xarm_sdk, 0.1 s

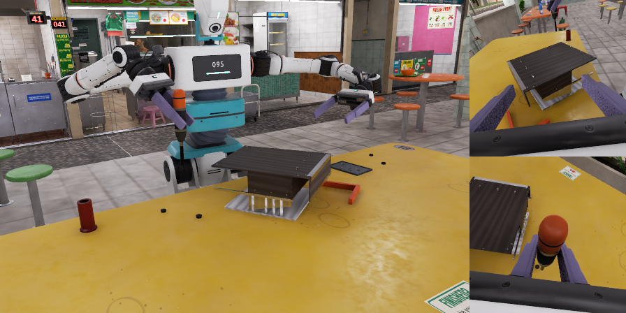R 548 -272 294, 56 45 -70, 63 -78 1, 34. L 486 285 238, 20 -91 -36, -98 -21 0, 128. Base. Camera 1543 -577 500, -87 40 -29, 42 91 -4
right.set_servo_cartesian([548.3, -271.6, 293.9, 179.6, -45.5, 39.5])
right.set_gripper_position(226)
left.set_servo_cartesian([486.3, 285.5, 238.1, 179.7, -68.9, -77.6])
left.set_gripper_position(849)
base.move(0.0, 0.0, 0.0)

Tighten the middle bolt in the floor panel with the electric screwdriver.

right.set_servo_cartesian([558.7, -221.1, 298.3, 179.7, -46.0, 42.6])
right.set_gripper_position(0)
left.set_servo_cartesian([486.0, 285.7, 238.2, 179.8, -68.9, -77.7])
